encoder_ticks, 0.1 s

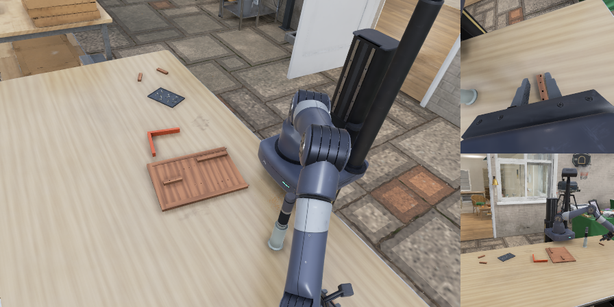R joints -47 74 49 29 93 -145, 315 437 820, -71 -4 -70, -6 100 0, 33. Torso joints 500. Base. Camera 780 566 1641, -44 -59 -68, -84 54 8
1510,2889,2604,2380,3105,403,33,500,0,0,2048

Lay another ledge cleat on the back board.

1511,2903,2598,2381,3094,396,33,500,0,0,2048
